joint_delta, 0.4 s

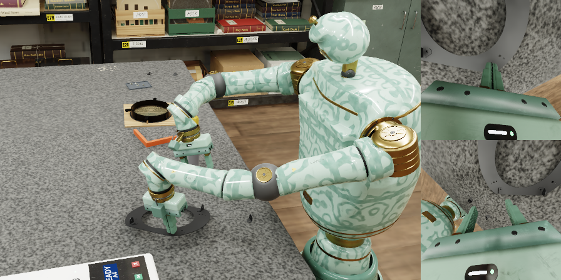R joints 81 38 -74 101 130 -112 39, 456 -131 152, -22 23 -95, 82 -48 -31, 62. L joints 80 -8 -63 34 103 -119 -53, 573 9 75, -20 -3 -98, -73 67 13, 1. Torso joints 279. Base. Camera 808 1136 975, -25 -84 -47, -96 27 4

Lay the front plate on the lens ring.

R401416557387430508284500 L500502500505503496506499
